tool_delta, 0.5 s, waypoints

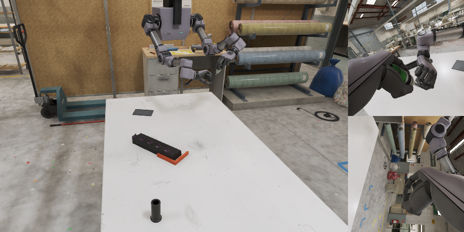R 281 559 1633, 84 51 -18, 34 -24 91, 0, tips 16 39 108, 21 50 109, 5 44 66, -12 42 58, -27 39 53. L 322 454 1653, -39 92 -10, 53 31 79, 28, tips 14 -25 124, 22 -67 125, 5 -67 125, -12 -43 56, -28 -40 51. Base. Camera 831, 1 45 89, 100 -2 0

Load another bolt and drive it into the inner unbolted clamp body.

R499500500500500500501t500505498i500497498m500500500r500500500l500500500 L500498500501503457485t504468488i500518494m499518492r500501500l500501501
